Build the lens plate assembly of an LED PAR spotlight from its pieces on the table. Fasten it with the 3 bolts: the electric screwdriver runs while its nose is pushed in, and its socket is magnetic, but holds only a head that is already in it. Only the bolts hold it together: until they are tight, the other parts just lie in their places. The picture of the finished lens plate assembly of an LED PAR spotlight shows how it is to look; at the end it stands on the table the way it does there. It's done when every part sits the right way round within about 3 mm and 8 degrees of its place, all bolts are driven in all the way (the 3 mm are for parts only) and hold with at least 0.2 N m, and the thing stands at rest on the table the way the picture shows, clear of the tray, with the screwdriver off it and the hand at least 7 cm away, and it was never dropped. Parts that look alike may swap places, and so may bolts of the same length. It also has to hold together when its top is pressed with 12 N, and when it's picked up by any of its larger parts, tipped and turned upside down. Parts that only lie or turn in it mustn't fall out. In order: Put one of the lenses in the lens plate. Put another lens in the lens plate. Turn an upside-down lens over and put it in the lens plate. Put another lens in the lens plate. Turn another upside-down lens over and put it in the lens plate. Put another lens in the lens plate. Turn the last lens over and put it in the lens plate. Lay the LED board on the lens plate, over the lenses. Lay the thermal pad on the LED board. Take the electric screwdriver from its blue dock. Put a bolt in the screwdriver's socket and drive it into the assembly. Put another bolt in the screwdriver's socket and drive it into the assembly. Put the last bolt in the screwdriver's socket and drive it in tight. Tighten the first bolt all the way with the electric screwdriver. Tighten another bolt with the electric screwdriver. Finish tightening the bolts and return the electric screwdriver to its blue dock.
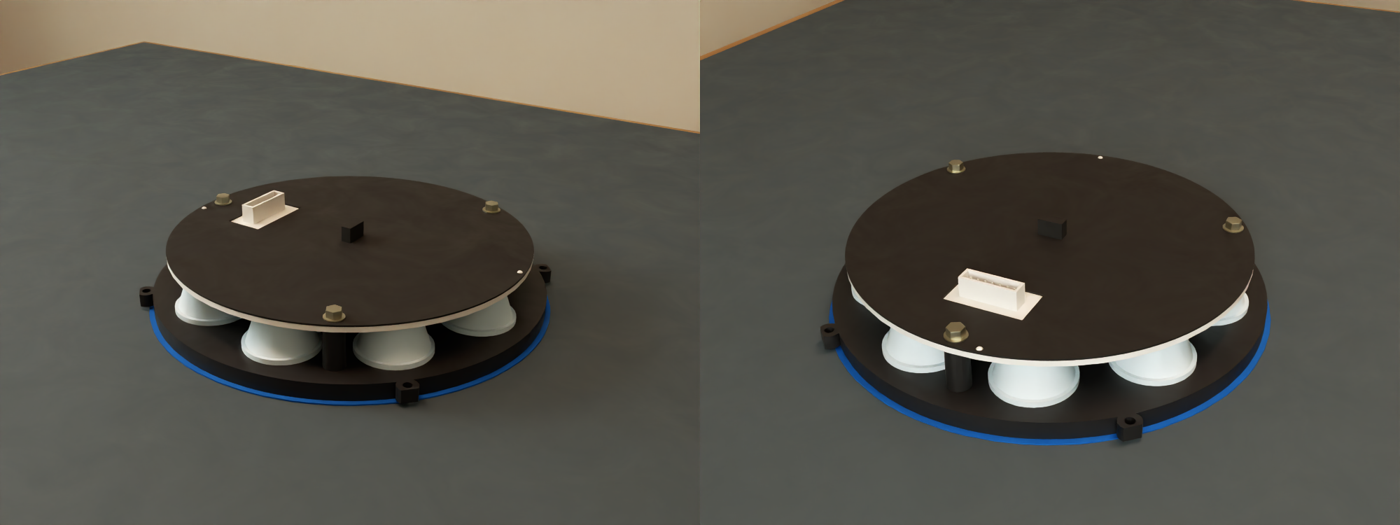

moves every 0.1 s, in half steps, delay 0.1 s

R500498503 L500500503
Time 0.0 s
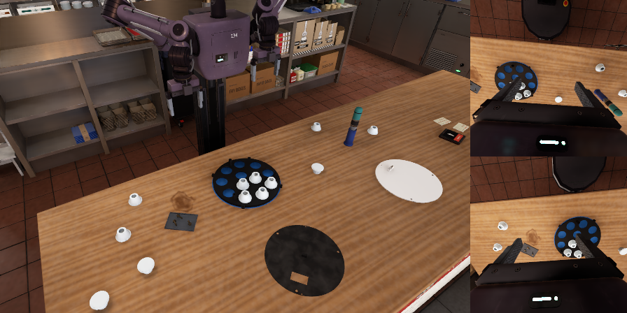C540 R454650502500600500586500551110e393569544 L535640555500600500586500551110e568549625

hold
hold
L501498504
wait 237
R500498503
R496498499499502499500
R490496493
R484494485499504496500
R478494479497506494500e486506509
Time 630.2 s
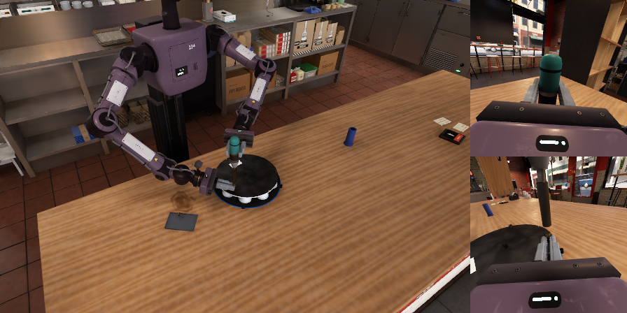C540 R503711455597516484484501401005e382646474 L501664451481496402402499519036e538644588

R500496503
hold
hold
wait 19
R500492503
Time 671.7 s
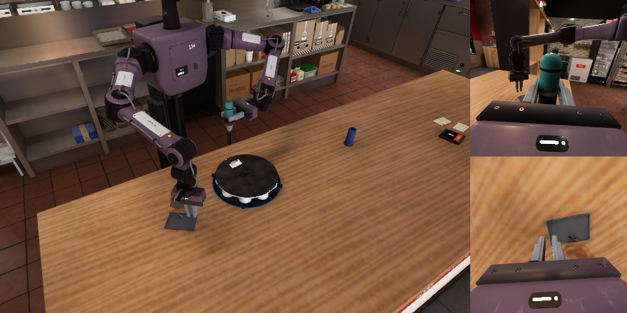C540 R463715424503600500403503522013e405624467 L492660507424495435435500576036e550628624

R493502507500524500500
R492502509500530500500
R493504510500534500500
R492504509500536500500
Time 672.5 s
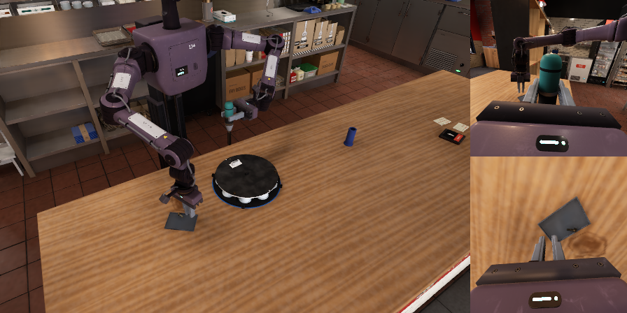C540 R460717426503600499422503563013e400627467 L492660507424495435435500576036e550628624

R492502509500536500500
R489504509500534500500
R492504509499534499500
R492504509500536500500
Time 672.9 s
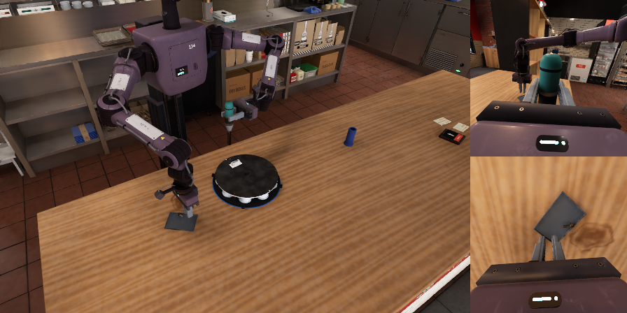C540 R459718427502600498442503581013e397629467 L492660507424495435435500576036e550628624

R490504510500536500500
R492502509500536500500
R492502509500536500500
R492504509500534500500
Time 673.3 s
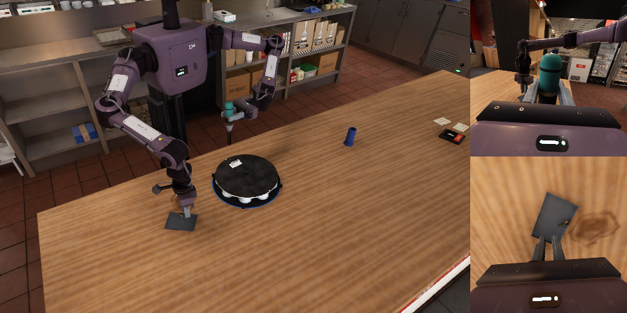C540 R457720429502600497467503594013e395630468 L492660507424495435435500576036e550628624

R492504509500534500500e501502499
R490504510500536500500
R492502509500536500500
R492502509500536500500
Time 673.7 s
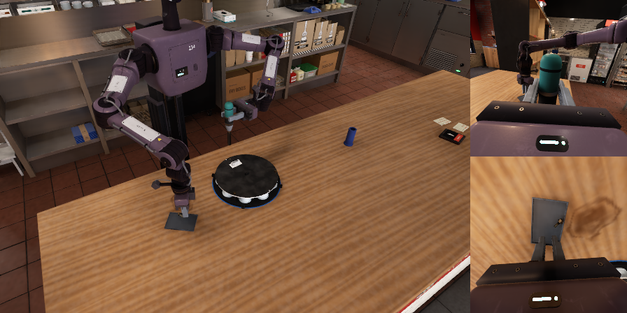C540 R455721430501600497494503600013e393631468 L492661507424495435435500576036e550629624

R492504509500536500500
R492504509500536500500
R490504510500534500500
R492502509500534500500
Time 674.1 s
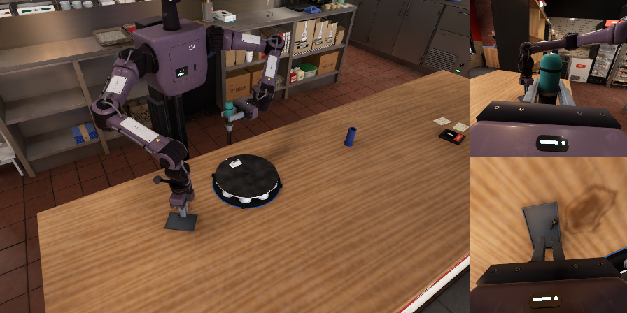C540 R454722431500600497522503598013e391633468 L492660507424495435435500576036e550629624

R492502509500536500500
R492504509500536500500
R492504509500536500500
R492506509500534500500
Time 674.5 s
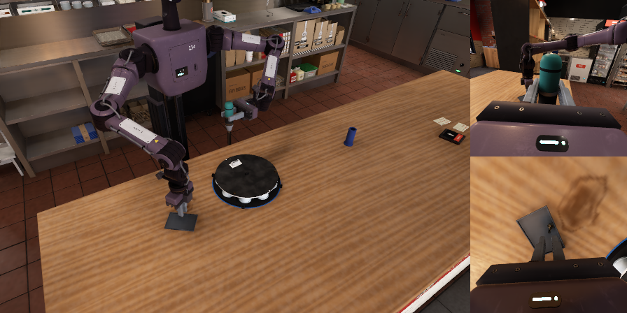C540 R452723433499600497547503588013e390634469 L492660507424495435435500576036e550629624

R492510509500530500500
R495514509500524500500
R497520506500514500500
R500522503500506500500
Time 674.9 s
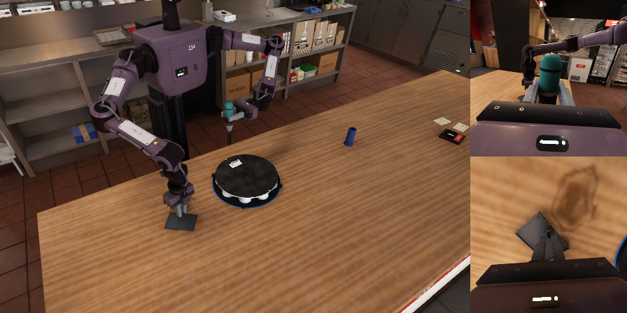C540 R450726434498600497566503575013e389636469 L492660507424495435435500576036e550629624

R500516503
R497508503
hold
hold
